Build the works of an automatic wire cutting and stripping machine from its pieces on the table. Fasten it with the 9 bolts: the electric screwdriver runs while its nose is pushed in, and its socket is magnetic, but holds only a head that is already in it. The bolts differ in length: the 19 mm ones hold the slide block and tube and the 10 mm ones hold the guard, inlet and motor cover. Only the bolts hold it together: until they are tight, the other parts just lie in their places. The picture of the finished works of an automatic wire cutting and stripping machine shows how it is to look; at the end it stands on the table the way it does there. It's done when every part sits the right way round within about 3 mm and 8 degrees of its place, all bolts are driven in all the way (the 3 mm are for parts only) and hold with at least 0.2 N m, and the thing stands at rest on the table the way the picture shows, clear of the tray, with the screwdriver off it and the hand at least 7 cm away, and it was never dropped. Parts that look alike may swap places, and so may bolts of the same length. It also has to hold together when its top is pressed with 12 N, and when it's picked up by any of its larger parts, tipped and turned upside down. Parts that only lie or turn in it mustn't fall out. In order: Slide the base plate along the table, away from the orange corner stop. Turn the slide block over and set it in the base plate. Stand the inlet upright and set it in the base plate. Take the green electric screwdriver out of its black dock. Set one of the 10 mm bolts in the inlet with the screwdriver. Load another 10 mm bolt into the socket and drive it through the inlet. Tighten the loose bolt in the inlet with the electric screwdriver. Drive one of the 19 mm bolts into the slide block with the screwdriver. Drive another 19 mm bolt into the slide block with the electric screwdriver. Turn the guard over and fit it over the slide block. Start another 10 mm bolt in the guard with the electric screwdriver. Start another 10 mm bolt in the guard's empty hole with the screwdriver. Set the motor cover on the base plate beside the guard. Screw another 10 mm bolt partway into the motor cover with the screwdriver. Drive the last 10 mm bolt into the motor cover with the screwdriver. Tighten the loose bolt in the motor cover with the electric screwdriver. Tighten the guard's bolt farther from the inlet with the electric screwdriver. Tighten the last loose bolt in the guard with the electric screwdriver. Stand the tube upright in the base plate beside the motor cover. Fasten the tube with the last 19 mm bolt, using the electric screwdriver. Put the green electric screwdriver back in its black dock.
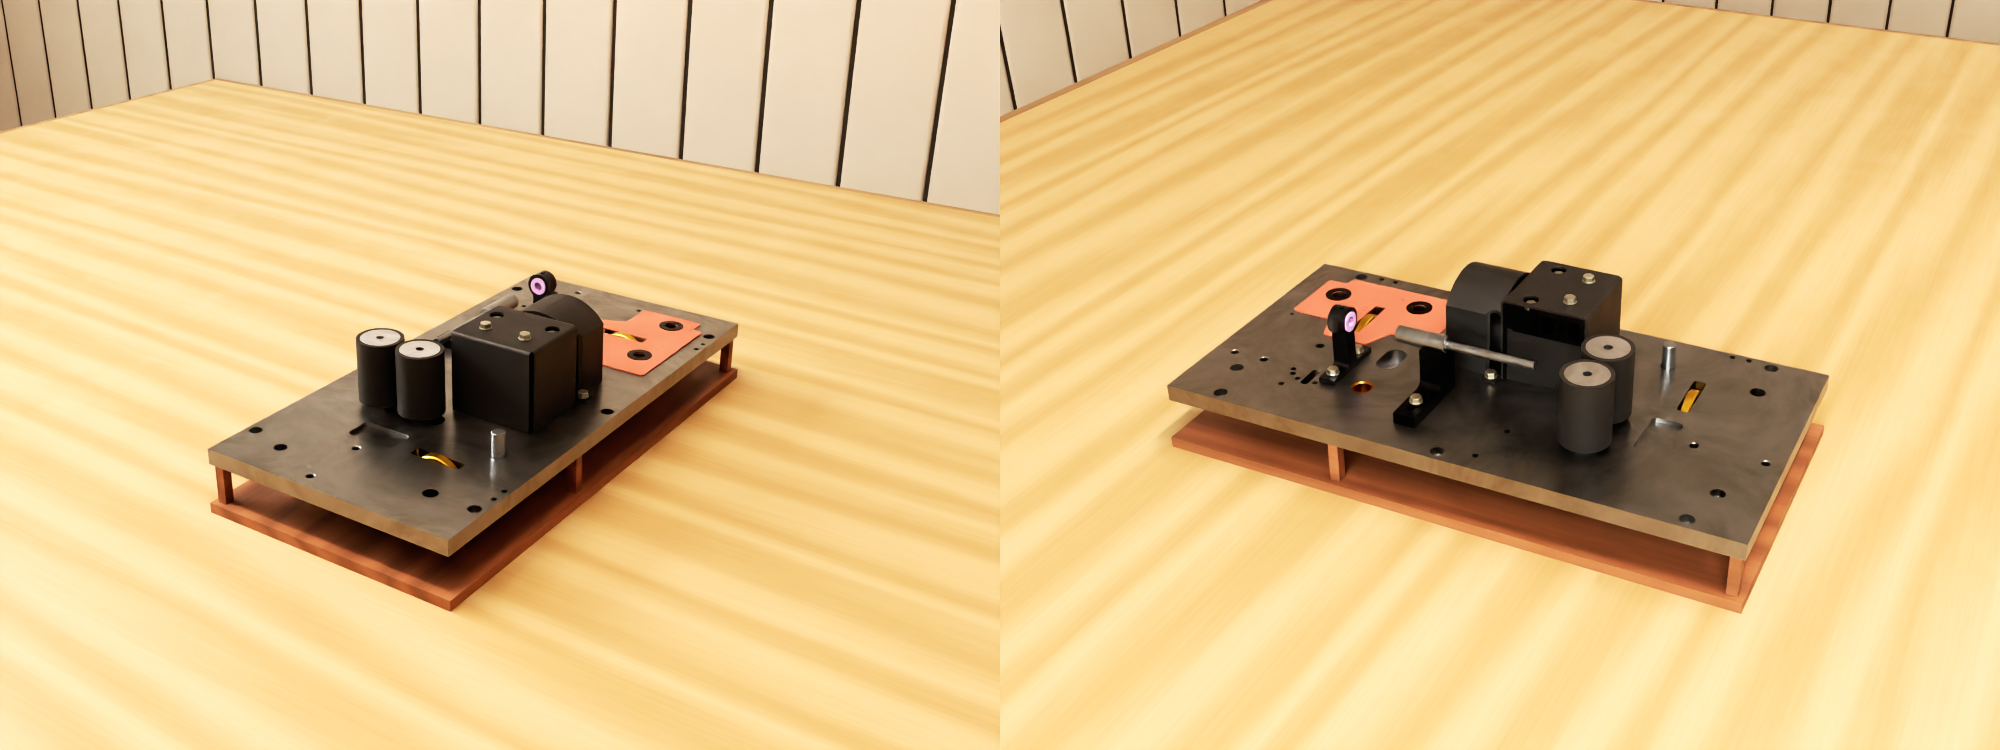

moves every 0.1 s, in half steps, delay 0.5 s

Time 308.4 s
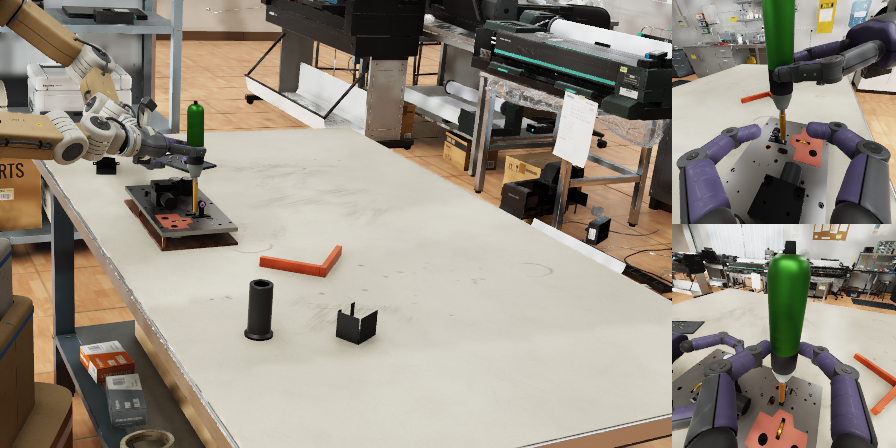C519 R438627717568521570572498431027t500479645i500522646e352603626 L427639728571519432430500428047t500532630i500468631e358612827

R498500501
hold
R498496501
hold
hold
hold
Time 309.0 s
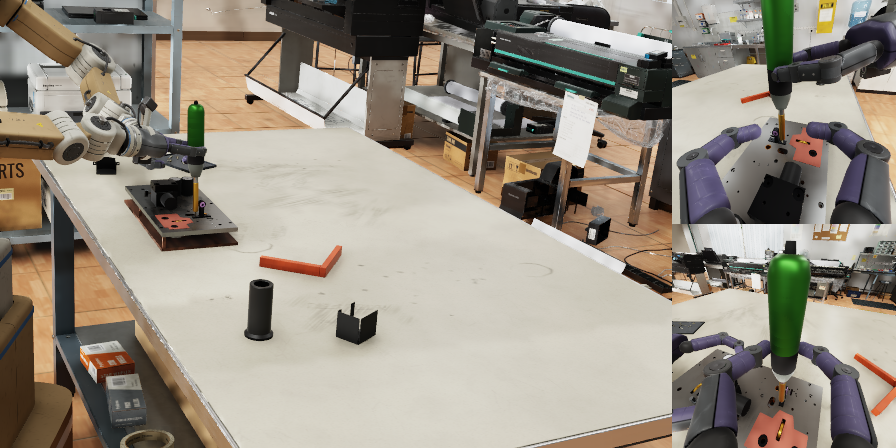C519 R438627717568521570572498431027t500479645i500522646e353603627 L427639728571519432430500428047t500532630i500468631e358612827

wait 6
R496494501
hold
hold
R498494501
hold
R498496501
R497498500
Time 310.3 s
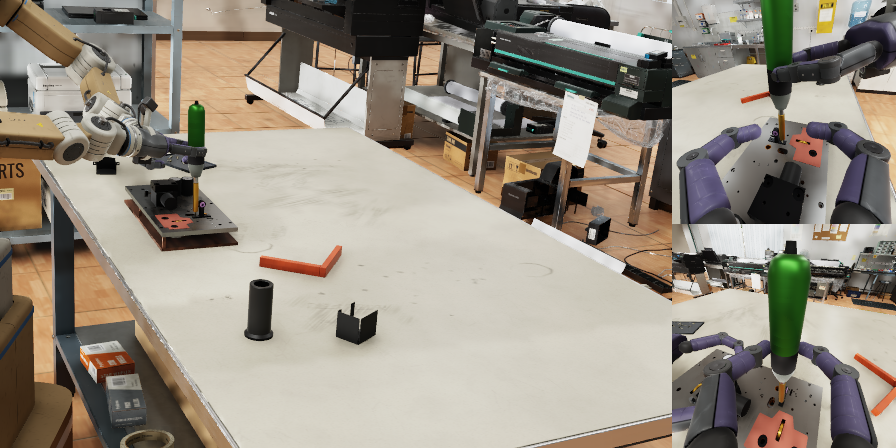C519 R438627717568521570572498431027t500479645i500522646e353603627 L427639728571519432430500428047t500532630i500468631e358612827

R497500500
R497500502
R498496501
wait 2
R497496502
hold
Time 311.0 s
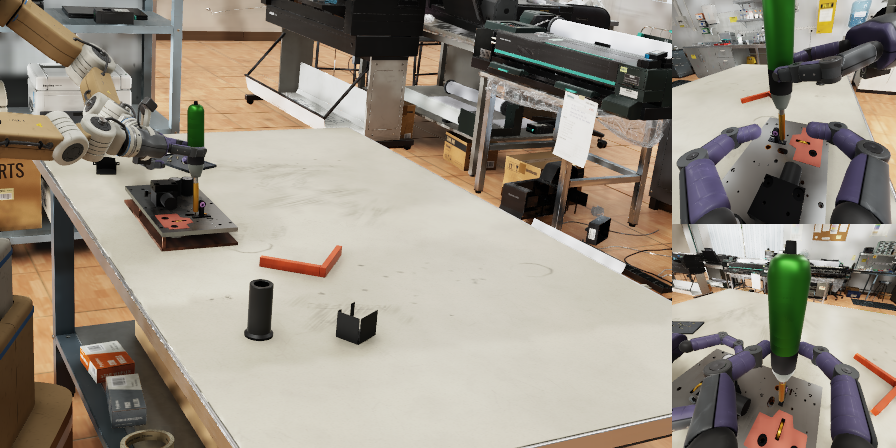C519 R438627717568520570572498431027t500479645i500522646e352603626 L427639728571519432430500428047t500532630i500468631e358612827

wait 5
R498492501
R497490500
hold
R497492500
hold
R497494500
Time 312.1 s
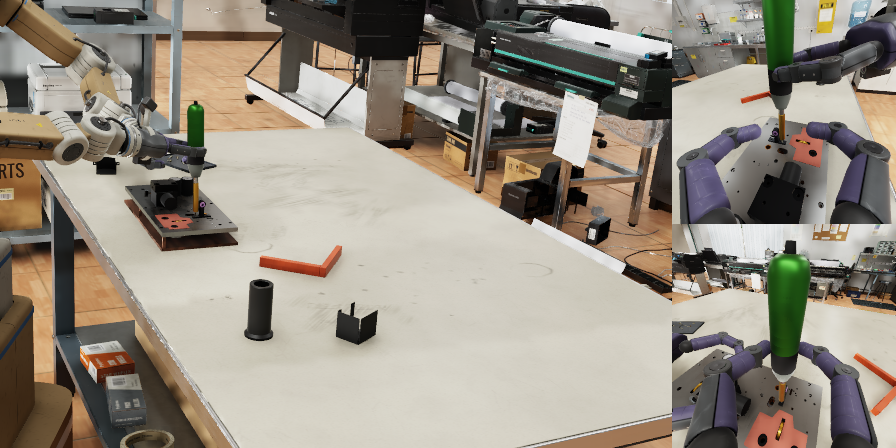C519 R438627717568521570572498431027t500479645i500522646e352603626 L427639728571519432430500428047t500532630i500468631e358612827

hold
hold
hold
hold
hold
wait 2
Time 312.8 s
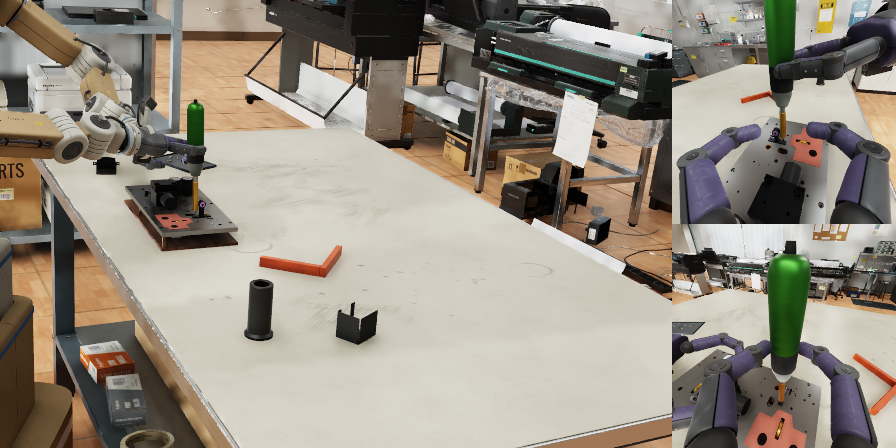C519 R438626717568521570572498431027t500479645i500522646e352602626 L427639728571519432430500428047t500532630i500468631e358612827

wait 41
R498496501
R498498501
hold
R497498502
hold
R498498504
R498498504
R497500502
R494500502
R494500502
hold
R497496502
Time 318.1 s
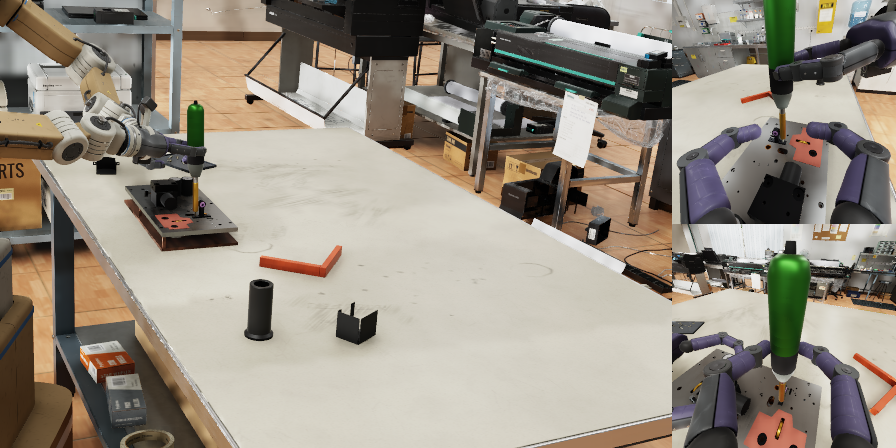C519 R438627717568521570572498431027t500479645i500522646e352603626 L427639728571519432430500428047t500532630i500468631e358612827

R497496502
R497498502
hold
R498498501
R498498501
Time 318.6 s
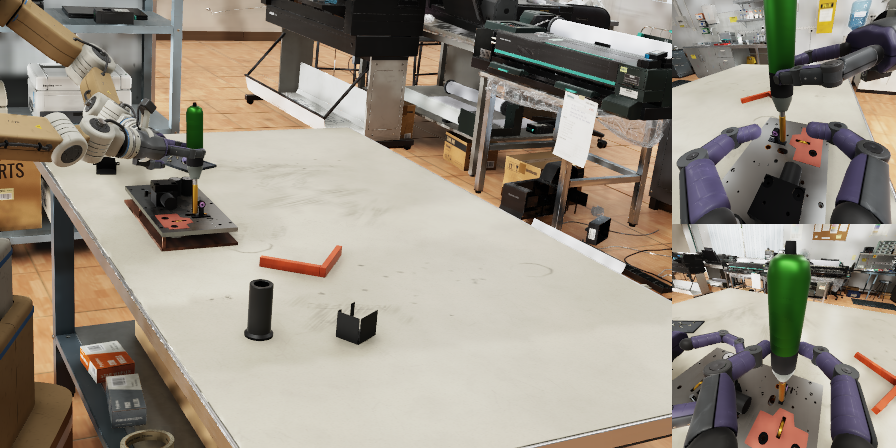C519 R437628717568521570572498431027t500479645i500522646e352603626 L427639728571519432430500428047t500532630i500468631e358612827

R497500502
hold
R498496501
hold
hold
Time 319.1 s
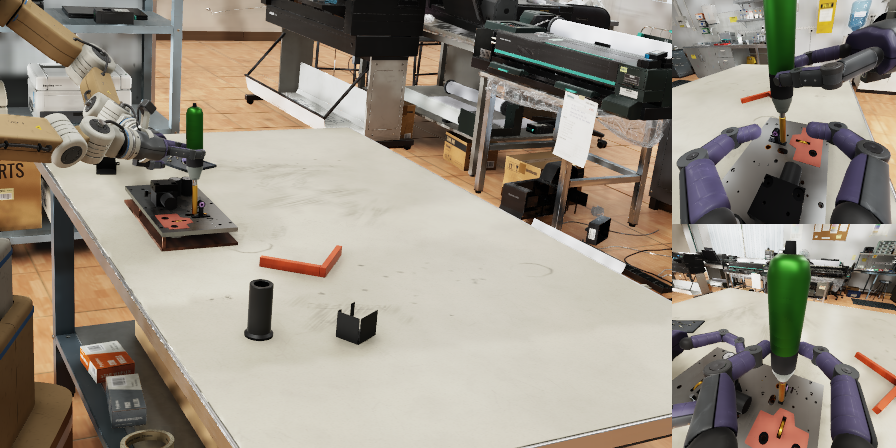C519 R437628717568521570572498431027t500479645i500522646e352604627 L427639728571519432430500428047t500532630i500468631e358612827

hold
hold
hold
hold
hold
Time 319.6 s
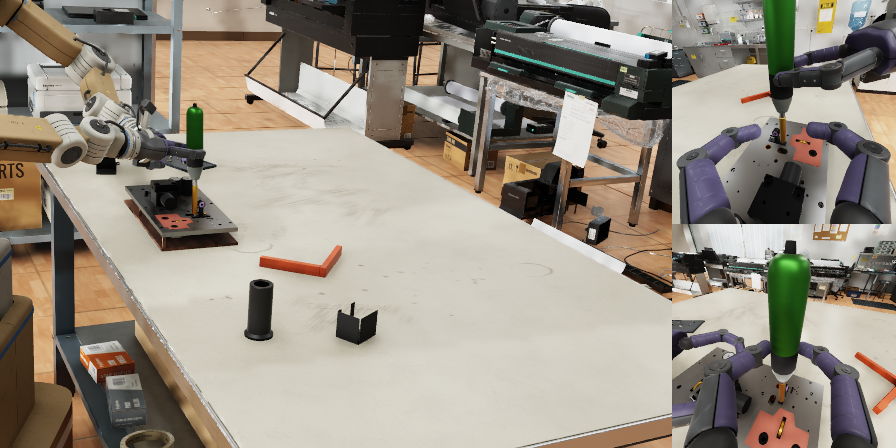C519 R437628717568521570572498431027t500479645i500522646e352604627 L427639728571519432430500428047t500532630i500468631e358612827

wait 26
R496494501
R496492501
hold
hold
hold
R498496501
hold
hold
R497496502
hold
R497498502
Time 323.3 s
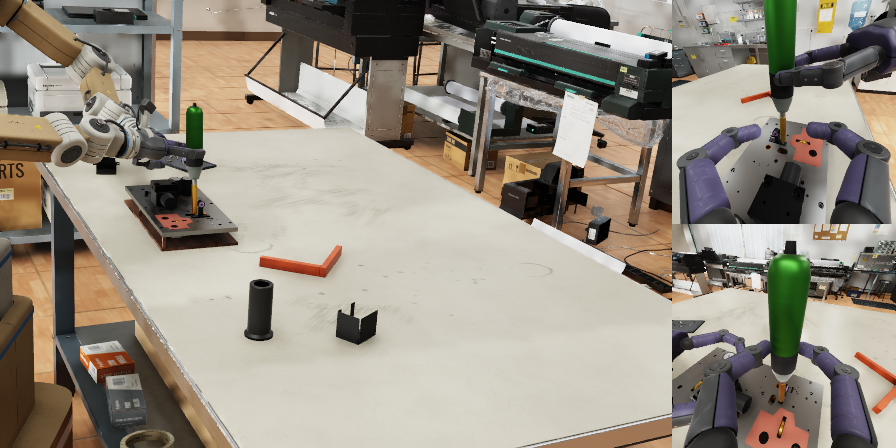C519 R437628717568521570572498431027t500479645i500522646e352603626 L427639728571519432430500428047t500532630i500468631e358612827

R498498501
hold
R497500500
hold
R498496501
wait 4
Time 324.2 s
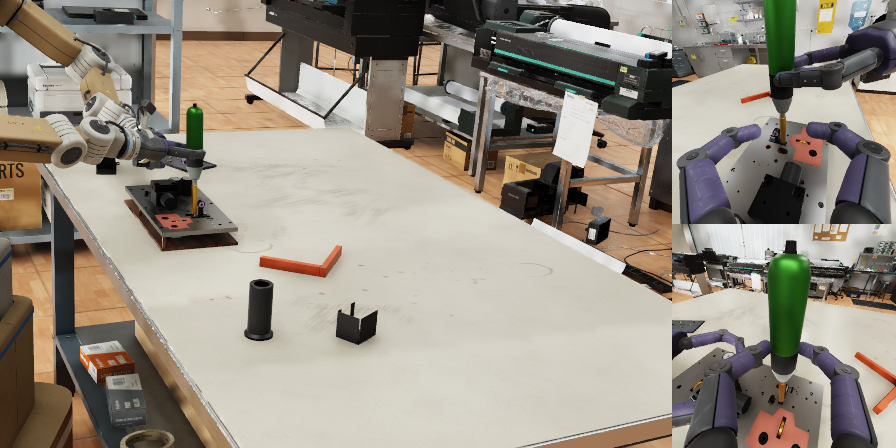C519 R437628717568520570572498431027t500479645i500522646e352604627 L427639728571519432430500428047t500532630i500468631e358612827

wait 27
R498494501
R498492501
hold
hold
hold
R497496500
hold
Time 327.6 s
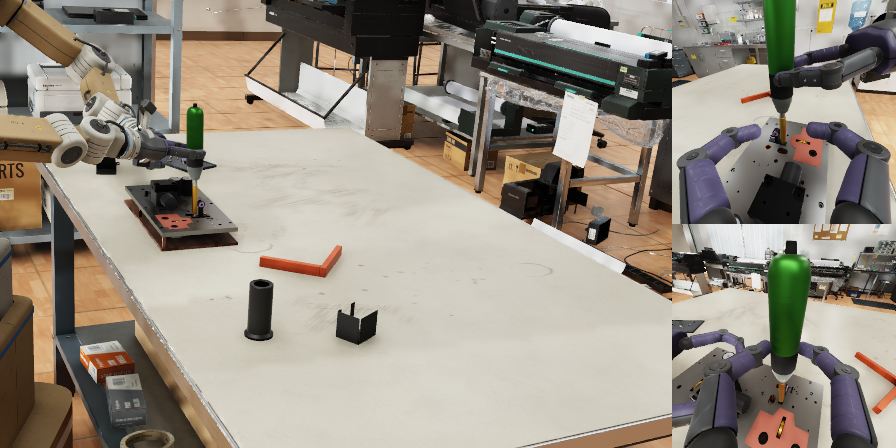C519 R437628717568521570572499431027t500479645i500522646e352604627 L427639728571519432430500428047t500532630i500468631e358612827

R497498500
hold
R498498501
R498498501
R497500502
R498496501
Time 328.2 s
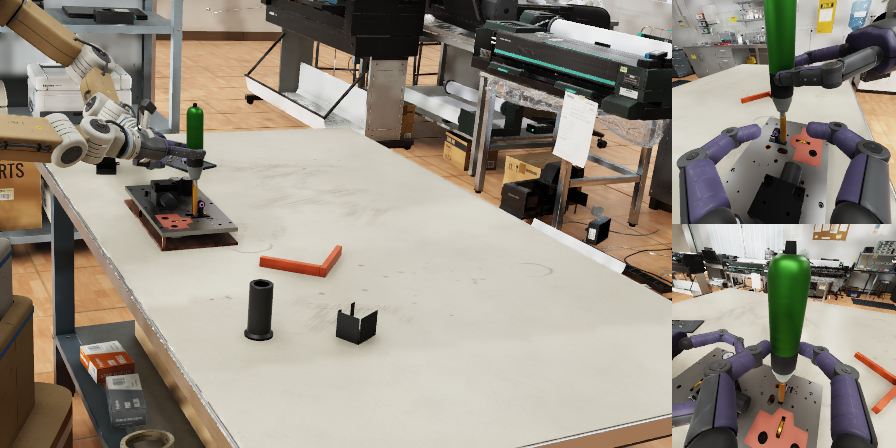C519 R437628717568521570572498431027t500479645i500522646e352604626 L427639728571519432430500428047t500532630i500468631e358612827

hold
R498496501
hold
hold
hold
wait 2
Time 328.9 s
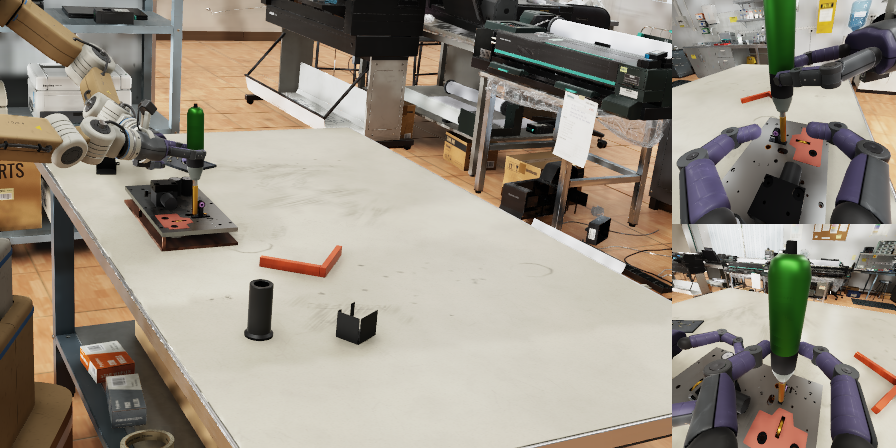C519 R438628717568521570572498431027t500479645i500522646e352604627 L427639728571519432430500428047t500532630i500468631e358612827

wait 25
R496498501
R496502501
R497504502
R500506503
R498508501
hold
R496506501
hold
hold
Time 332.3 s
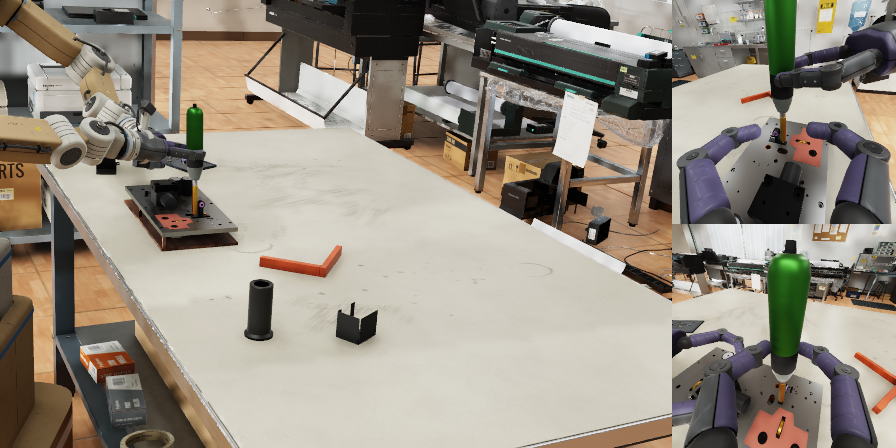C519 R437629717568520570572498431027t500479645i500522646e352604627 L427639728571519432430500428047t500532630i500468631e358612827

R496506501
hold
hold
hold
R497506502
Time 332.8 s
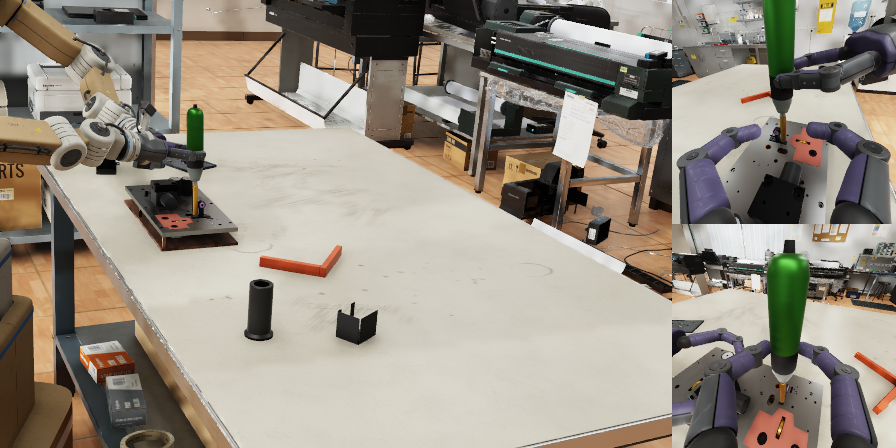C519 R438629717568520570572498431027t500479645i500522646e352604627 L427639728571519432430500428047t500532630i500468631e358612827

hold
Ri500460478
hold
R497502500
hold
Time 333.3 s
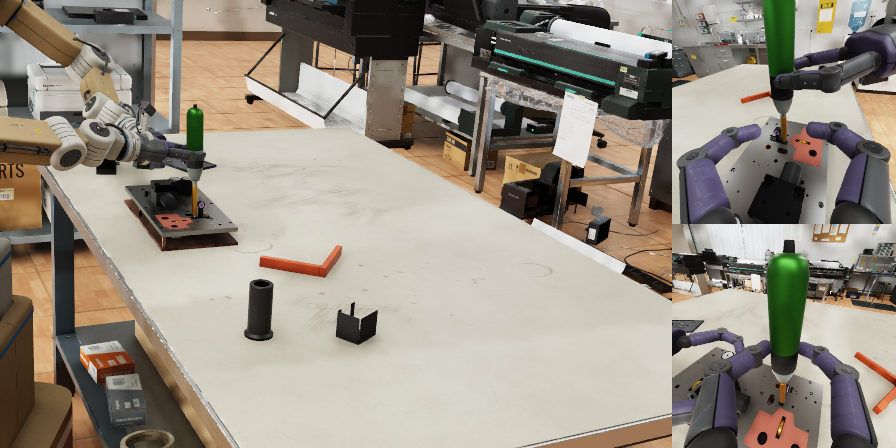C519 R437629717568520570572498431027t500479645i500522646e352605627 L427639728571519432430500428047t500532630i500468631e358612827

hold
hold
hold
hold
hold
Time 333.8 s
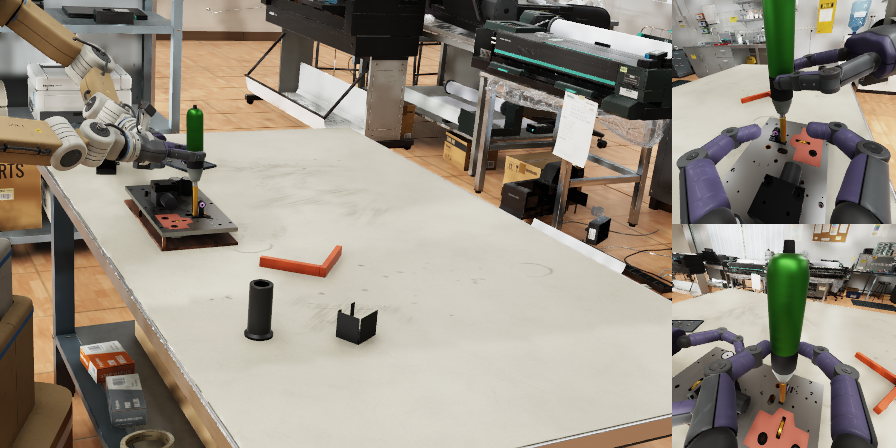C519 R438629717568520570572498431027t500479645i500522646e352605627 L427639728571519432430500428047t500532630i500468631e358612827

R496504501
hold
hold
hold
hold
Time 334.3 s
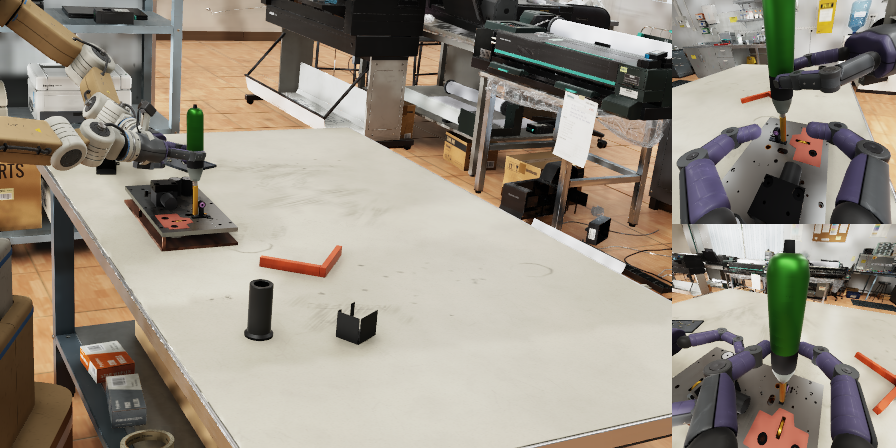C519 R438629717568520570572498431027t500479645i500522646e352605627 L427639728571519432430500428047t500532630i500468631e358612827

hold
Rt500526488
Ri500458477
Rt500525489
Ri500458476
